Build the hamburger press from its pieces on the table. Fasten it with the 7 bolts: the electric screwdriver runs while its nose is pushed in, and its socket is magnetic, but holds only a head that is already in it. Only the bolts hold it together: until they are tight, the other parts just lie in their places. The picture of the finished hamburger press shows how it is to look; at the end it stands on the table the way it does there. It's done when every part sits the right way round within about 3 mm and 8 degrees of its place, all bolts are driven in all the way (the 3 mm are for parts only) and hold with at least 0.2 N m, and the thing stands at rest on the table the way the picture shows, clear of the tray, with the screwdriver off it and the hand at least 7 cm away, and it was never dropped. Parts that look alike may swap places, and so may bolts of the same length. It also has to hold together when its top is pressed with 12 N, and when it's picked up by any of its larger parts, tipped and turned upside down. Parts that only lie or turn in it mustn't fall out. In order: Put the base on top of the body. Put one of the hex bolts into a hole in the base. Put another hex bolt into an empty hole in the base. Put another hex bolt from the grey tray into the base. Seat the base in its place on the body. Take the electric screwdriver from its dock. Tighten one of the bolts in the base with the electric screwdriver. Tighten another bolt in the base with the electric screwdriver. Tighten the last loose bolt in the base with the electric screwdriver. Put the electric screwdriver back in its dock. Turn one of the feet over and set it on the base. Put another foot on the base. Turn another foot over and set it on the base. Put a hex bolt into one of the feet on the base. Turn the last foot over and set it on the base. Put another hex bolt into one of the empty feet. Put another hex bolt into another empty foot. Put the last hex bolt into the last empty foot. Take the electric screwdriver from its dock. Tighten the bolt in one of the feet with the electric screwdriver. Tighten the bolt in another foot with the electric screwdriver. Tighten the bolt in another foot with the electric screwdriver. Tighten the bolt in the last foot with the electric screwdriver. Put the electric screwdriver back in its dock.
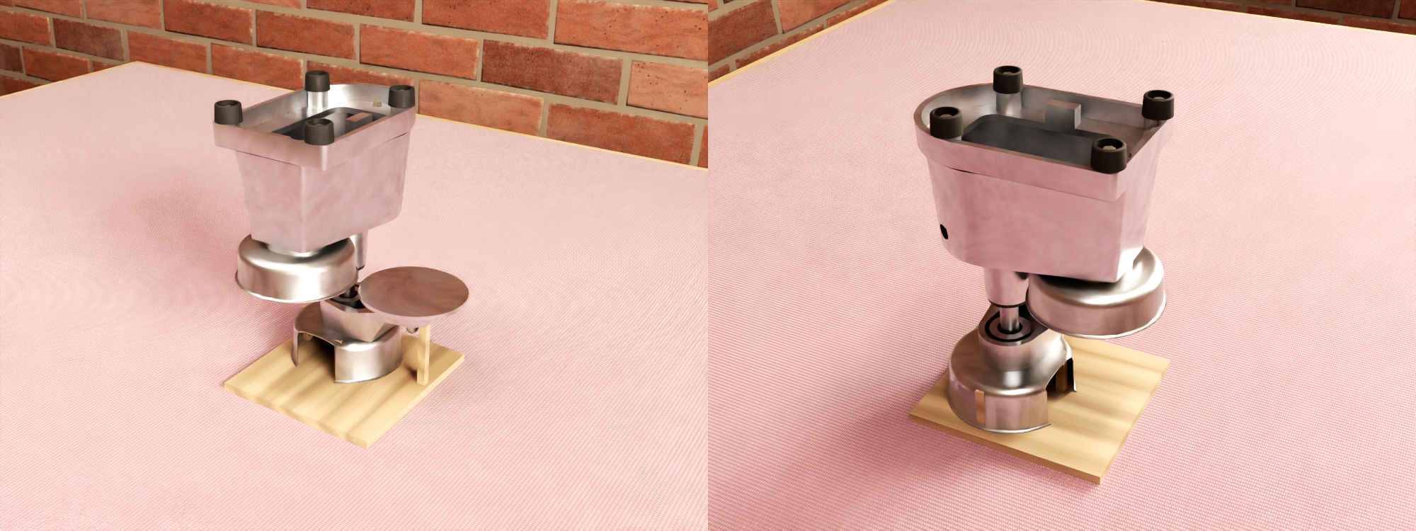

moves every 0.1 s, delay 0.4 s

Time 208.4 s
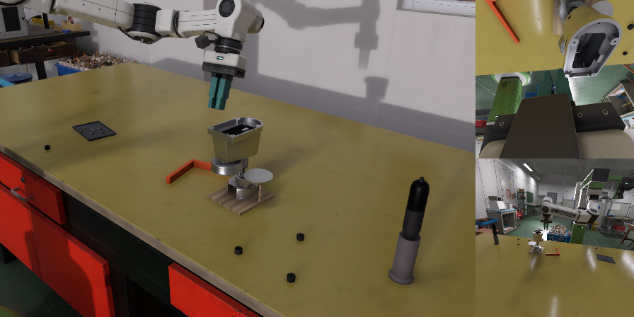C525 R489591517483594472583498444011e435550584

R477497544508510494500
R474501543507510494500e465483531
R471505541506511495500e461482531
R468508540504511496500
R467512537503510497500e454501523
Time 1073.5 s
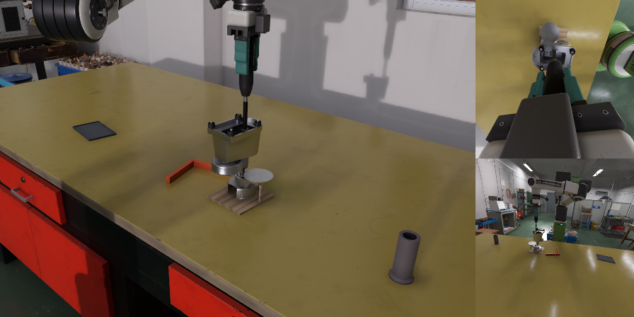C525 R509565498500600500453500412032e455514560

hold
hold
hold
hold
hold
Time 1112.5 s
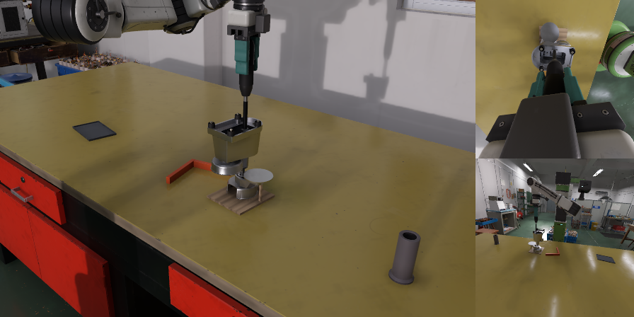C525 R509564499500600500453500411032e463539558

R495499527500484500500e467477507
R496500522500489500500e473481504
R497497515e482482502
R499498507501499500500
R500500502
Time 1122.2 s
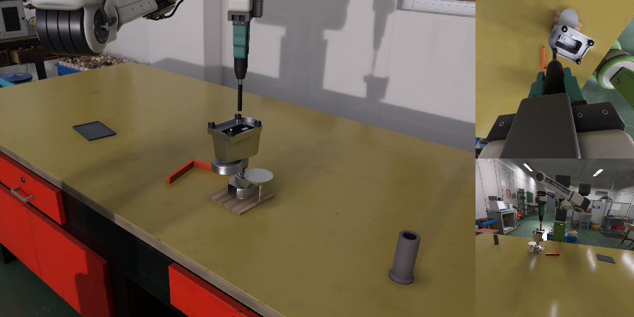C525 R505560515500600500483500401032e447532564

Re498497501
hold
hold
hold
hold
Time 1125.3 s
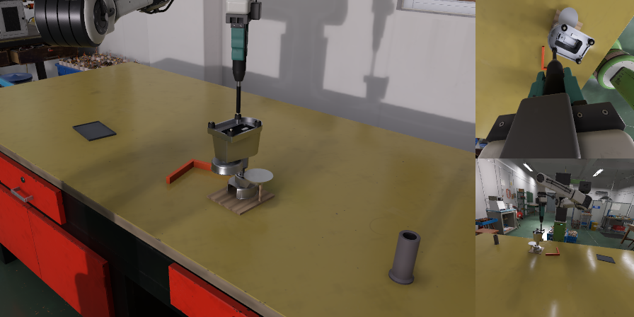C525 R505561515500600501483500401032e444529564

hold
hold
hold
hold
hold
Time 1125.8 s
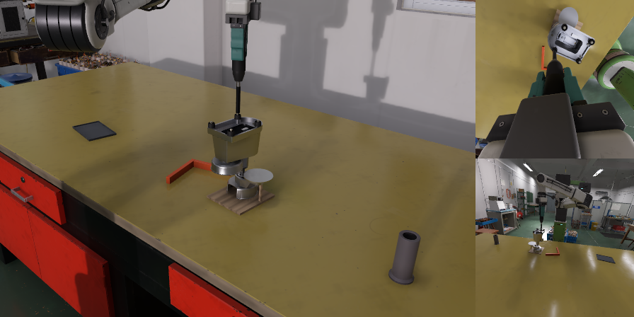C525 R505561515500600501483501401032e443527564

hold
hold
hold
hold
hold
hold
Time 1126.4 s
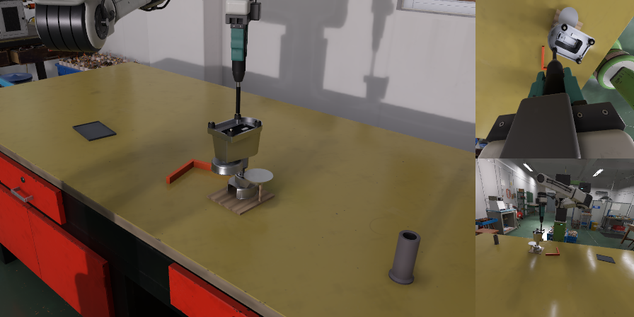C525 R505561515500600501483500401032e443527564

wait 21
R500500499e498496500
R500501499e497493500
hold
hold
hold
hold
hold
hold
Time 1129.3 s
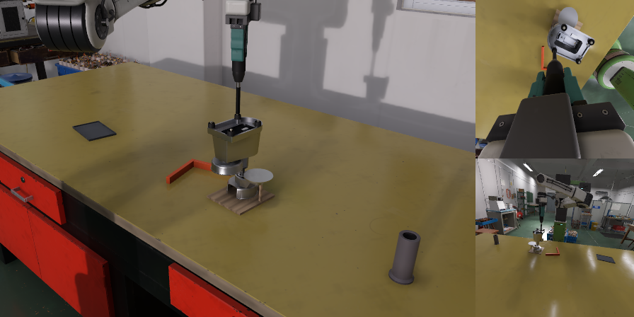C525 R505562515499600500483500401032e442525564

hold
hold
hold
hold
hold
hold
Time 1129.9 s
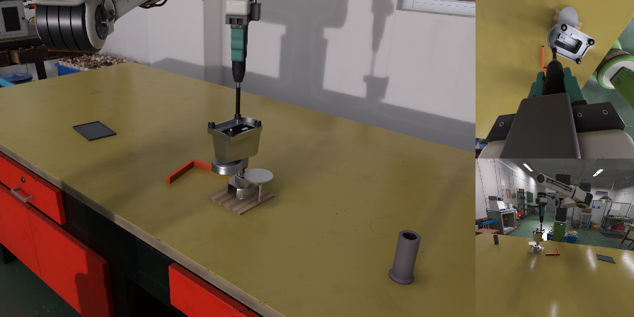C525 R505562515499600500483500401032e442525564

hold
hold
hold
hold
hold
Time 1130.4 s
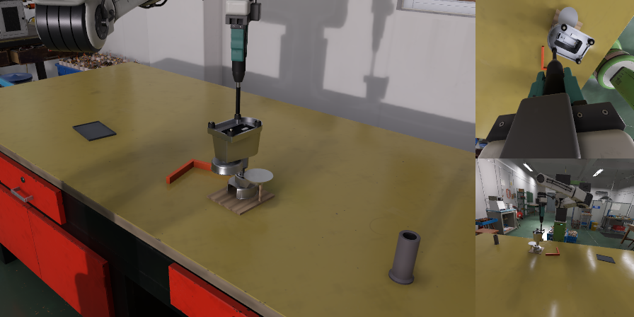C525 R505562515499600500483500401032e442525564

hold
hold
hold
hold
hold
hold
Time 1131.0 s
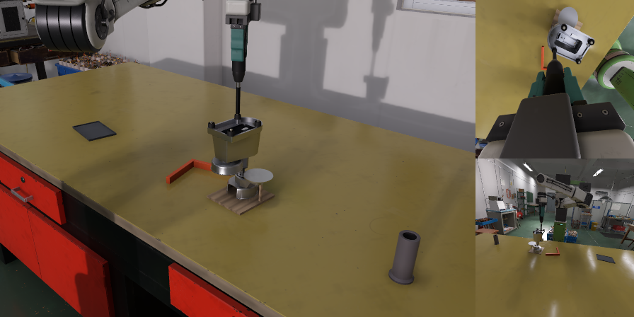C525 R505562515499600500483500401032e443525564

hold
hold
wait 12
Re497494500
R501500500e496489499
Re495488499
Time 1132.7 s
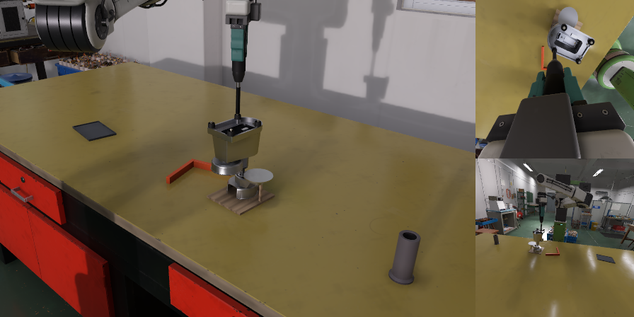C525 R505562515499600500483500401032e443525564

R501501500
hold
Re498498501
hold
hold
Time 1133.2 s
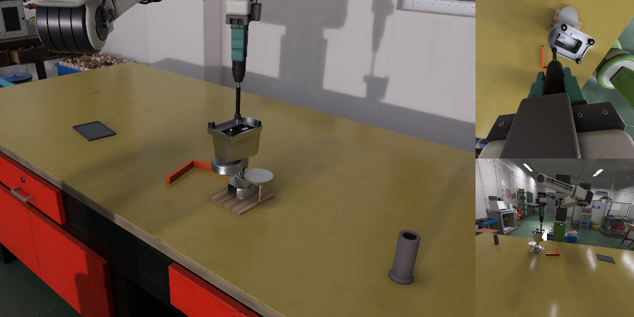C525 R505562515499600500483500401032e441521564

hold
hold
hold
hold
hold
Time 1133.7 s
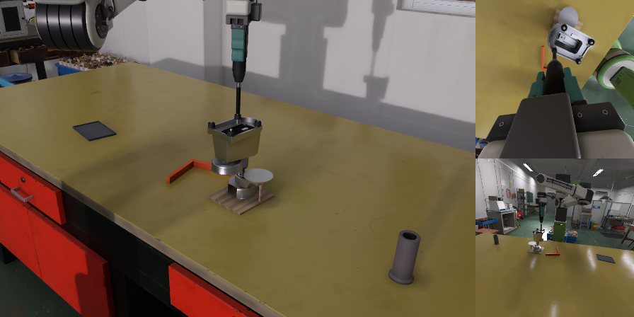C525 R505562515499600501483500401032e441520564

hold
hold
hold
hold
hold
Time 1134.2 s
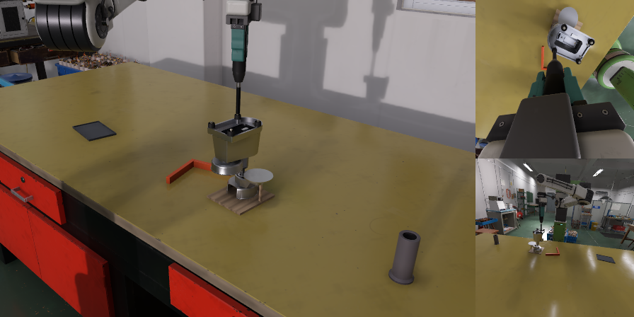C525 R505562515499600501483500401032e441520564

hold
hold
hold
hold
hold
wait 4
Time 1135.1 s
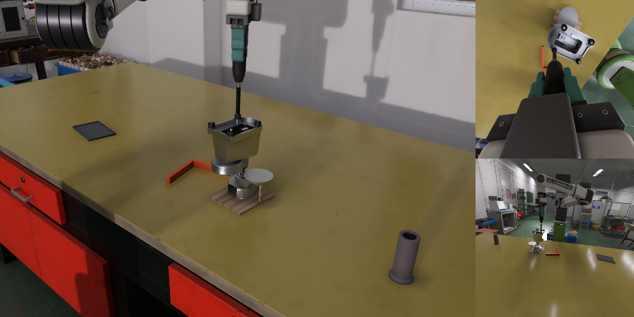C525 R505562515499600500483500401032e441520564

hold
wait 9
R500501499500501499500
R500501499500505499500e495492499
R500501500500511499500e494488499
R500500500499518499500
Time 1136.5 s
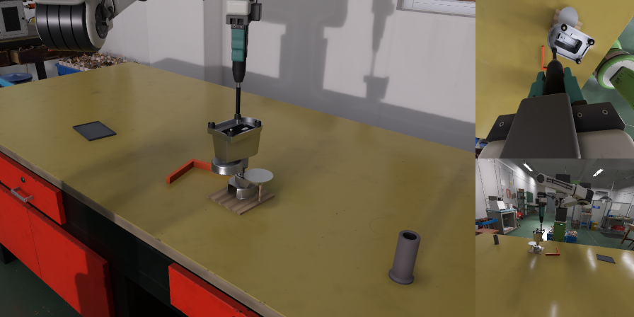C525 R505562515499600500483500401032e441520564

R501500500500522500500e500503501
R500501500500524500500
R500500499500523499500e497496499
R500500499500518499500e495488499
R500500499500512499500
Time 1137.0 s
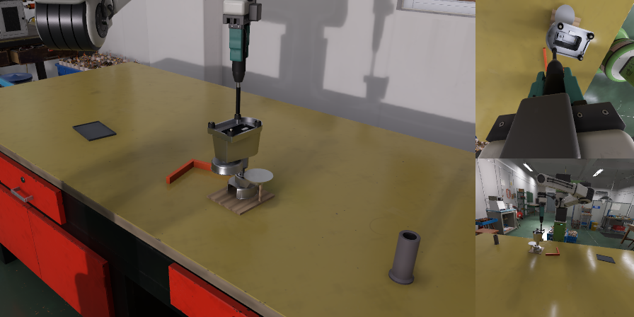C525 R505562515499600500460500408032e440518563

R500500500500506500500
hold
hold
hold
hold
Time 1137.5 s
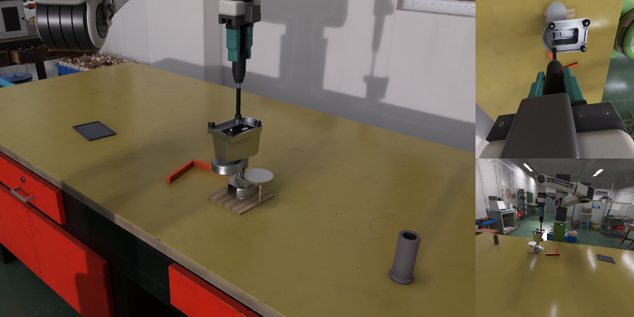C525 R505562515500600501436500423032e439516563

hold
hold
hold
hold
hold
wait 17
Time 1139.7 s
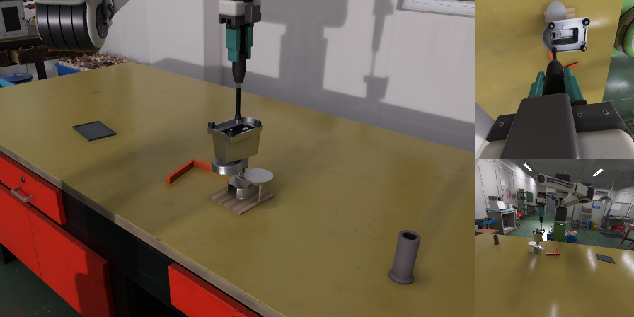C525 R505562515500600501436500423032e439516563

hold
hold
hold
hold
hold
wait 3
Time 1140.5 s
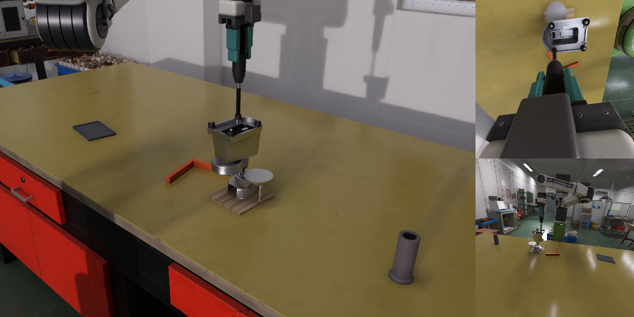C525 R505562515500600501436500423032e439516563

hold
hold
hold
hold
hold
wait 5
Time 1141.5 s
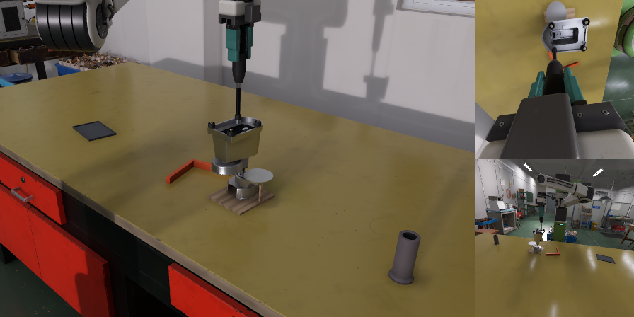C525 R505562515500600501436500423032e439516563

hold
hold
hold
hold
hold
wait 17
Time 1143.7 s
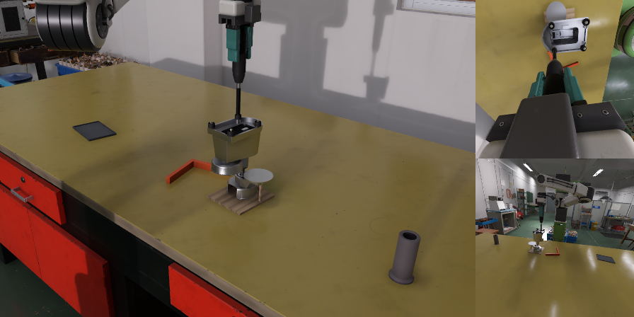C525 R505562515500600501436500423032e439516563

hold
hold
hold
hold
hold
hold
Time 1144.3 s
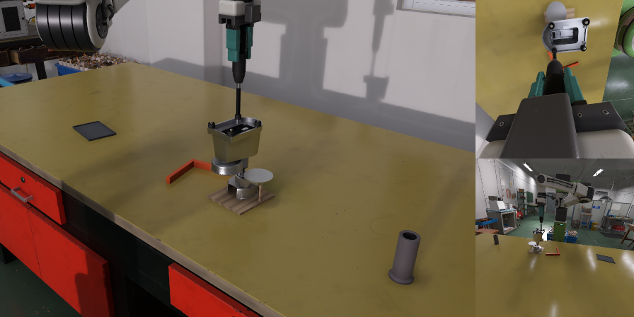C525 R505562515500600501436500423032e439516563

hold
hold
hold
hold
hold
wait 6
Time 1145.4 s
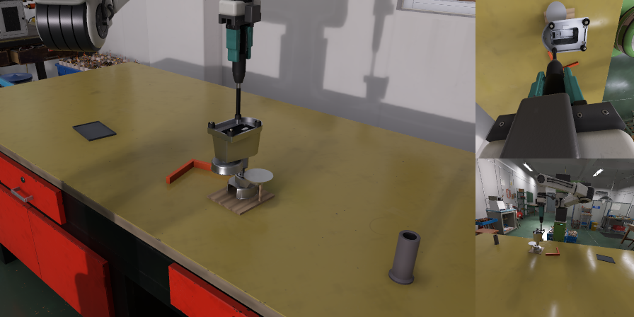C525 R505562515500600501436500423032e439516563

hold
hold
hold
hold
hold
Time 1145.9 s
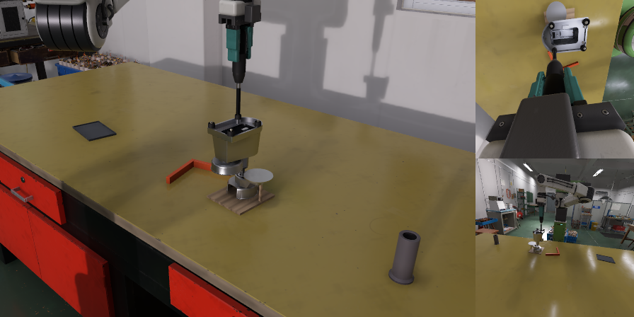C525 R505562515500600501436500423032e439516563

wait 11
R500500500
hold
R500501499
R500502499
hold
R500503500
hold
R500503500
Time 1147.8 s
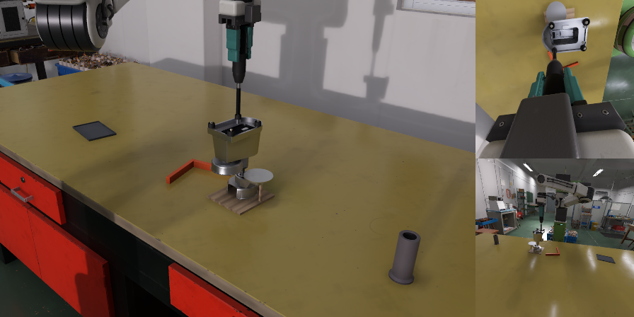C525 R505562515500600501436500423032e440516563

hold
hold
R501503500
hold
hold
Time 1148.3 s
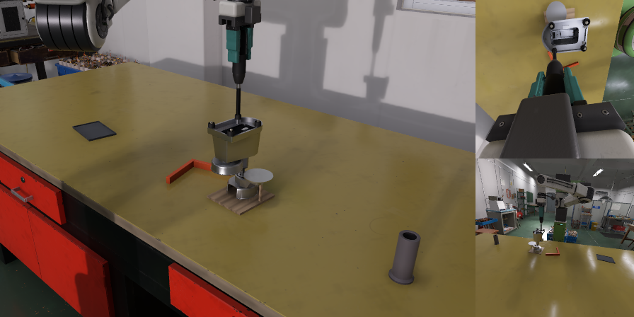C525 R505563515500600501436500423032e439517563

R500502500
hold
hold
R500503500
hold
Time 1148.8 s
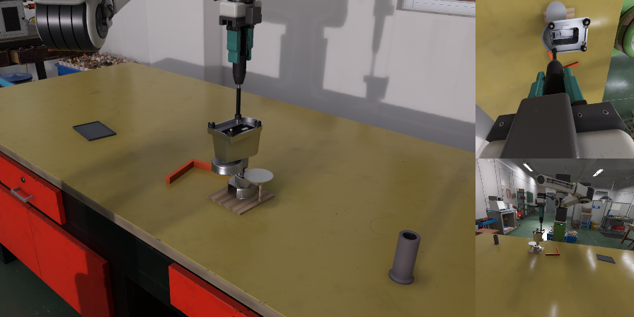C525 R505563515499600501437500423032e440517563

hold
R500503500
hold
hold
hold
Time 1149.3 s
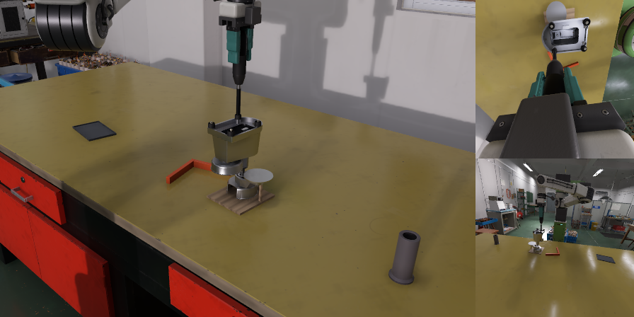C525 R505563515499600500436500423032e440517563

R500503499
hold
hold
R500503500e498500500
hold
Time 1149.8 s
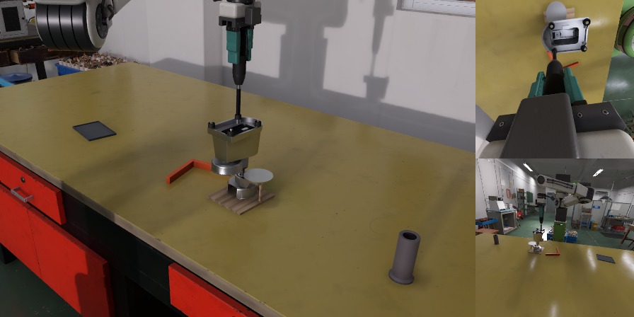C525 R505563515499600500437500423032e440517563

R500503500
hold
hold
R500503500
R500504500
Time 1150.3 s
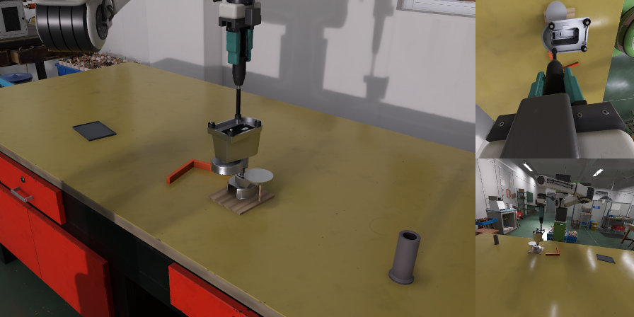C525 R505564515500600501436500423032e439516563

hold
hold
hold
hold
R499504500
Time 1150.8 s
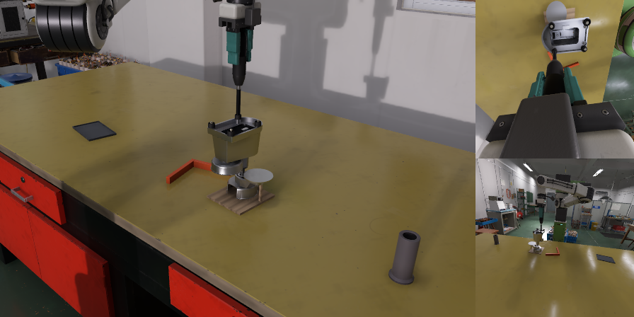C525 R505564515499600501436500423032e439517563

hold
hold
R500503500
hold
hold
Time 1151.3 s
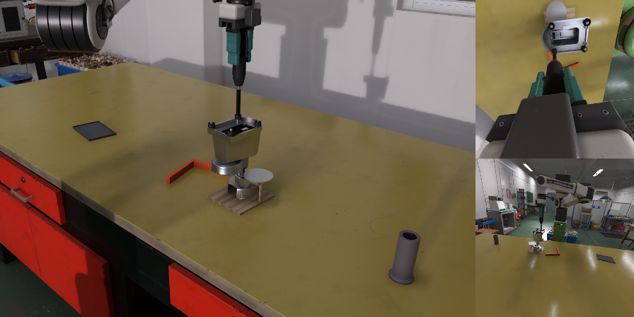C525 R505564515500600501436500423032e439517563

hold
hold
hold
hold
hold
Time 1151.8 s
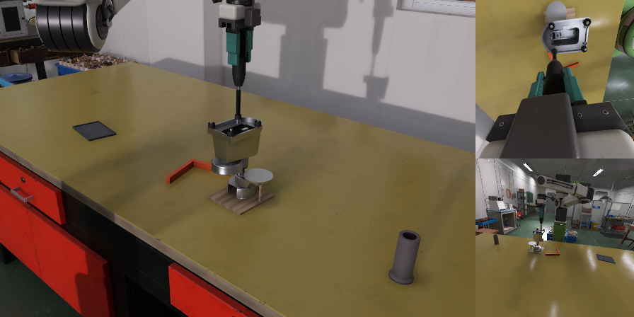C525 R505564515500600501436500423032e439517563

hold
hold
hold
hold
hold
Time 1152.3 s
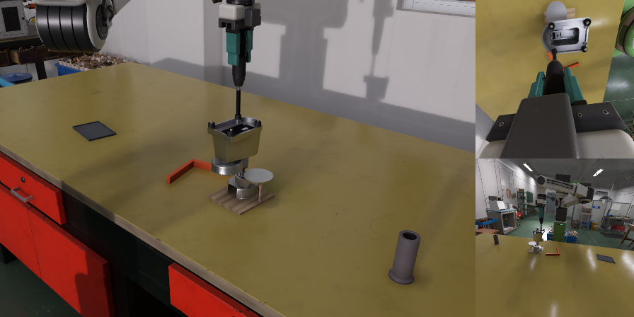C525 R505564515500600501436500423032e439517563

hold
hold
hold
hold
hold
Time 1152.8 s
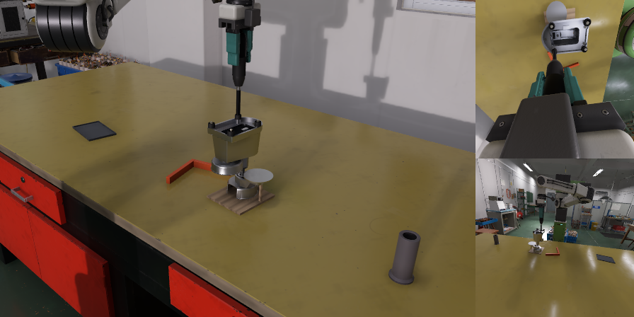C525 R505564515500600501437500423032e439517563

hold
hold
hold
hold
hold
